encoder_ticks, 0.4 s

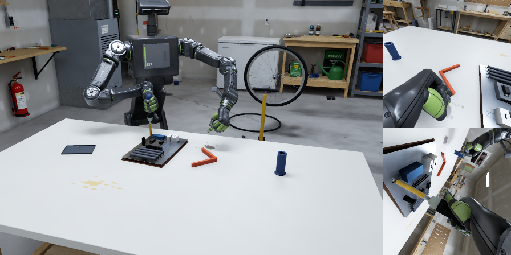R joints 36 38 -75 128 -32 -96 0, 458 -189 934, 61 -75 -26, 77 63 -4, 0, tips 65 97 78, 21 30 70, 5 29 61, -11 28 55, -27 37 70. L joints 74 30 -95 57 119 -31 13, 638 96 858, -17 -61 -77, -98 15 10, 0, tips 21 -44 80, 17 -47 124, 6 -44 74, -10 -40 66, -22 -38 60. Torso joints 426. Base. Camera 2036 -595 1476, -86 36 -36, 39 92 0
2462,2475,1198,3503,1678,957,2050,0,65,97,78,21,30,70,5,29,61,-11,28,55,-27,37,70,2891,2386,965,2699,3401,1697,2191,0,21,-44,80,17,-47,124,6,-44,74,-10,-40,66,-22,-38,60,426,0,0,2048

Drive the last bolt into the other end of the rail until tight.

2473,2474,1213,3524,1698,943,2029,0,64,96,80,21,30,67,5,31,59,-11,29,53,-27,38,67,2891,2386,966,2699,3401,1696,2191,0,22,-44,80,17,-47,124,6,-43,75,-10,-40,65,-22,-38,60,426,0,0,2048
